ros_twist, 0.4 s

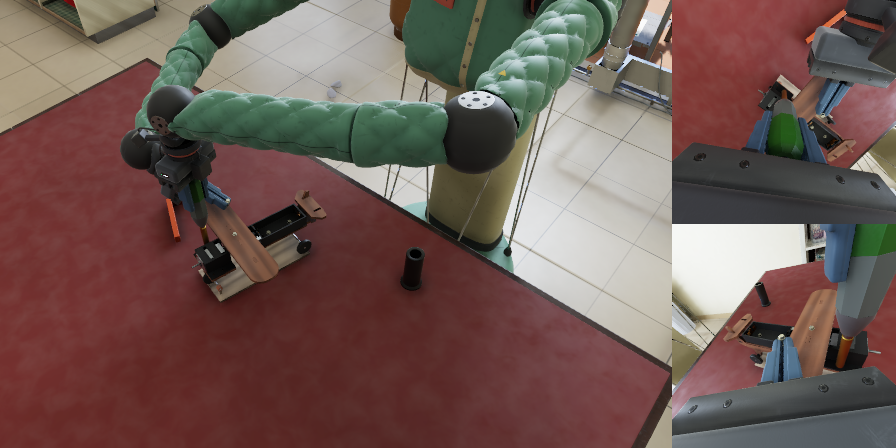R 746 -172 152, -24 90 -36, 97 26 0, 3. L 822 -150 236, 0 1 -100, -98 -20 0, 33. Camera 1254 583 1057, -51 -44 -74, -65 76 0

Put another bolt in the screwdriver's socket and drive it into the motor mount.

right_twist: {linear: {x: 0.005, y: 0.014, z: -0.025}, angular: {x: 0.03, y: 0.01, z: 0.00}}
right_gripper: {position: 0.000}
left_twist: {linear: {x: -0.001, y: -0.001, z: -0.003}, angular: {x: 0.00, y: 0.00, z: 0.00}}
left_gripper: {position: 0.020}
